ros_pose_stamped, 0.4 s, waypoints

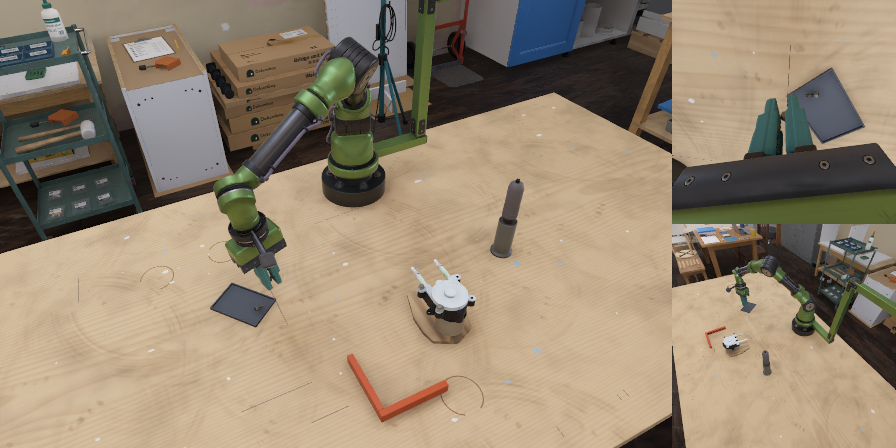R 297 -330 87, 2 14 -99, 22 -97 -14, 11. Camera 960 -464 783, -70 30 -65, 42 90 -4
pose: {position: {x: 0.2974, y: -0.3300, z: 0.0874}, orientation: {x: -0.991, y: -0.111, z: -0.017, w: 0.071}}
gripper: {position: 0.0108}

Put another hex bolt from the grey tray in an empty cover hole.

pose: {position: {x: 0.3588, y: -0.2421, z: 0.1439}, orientation: {x: -0.934, y: -0.280, z: -0.082, w: 0.205}}
gripper: {position: 0.0000}
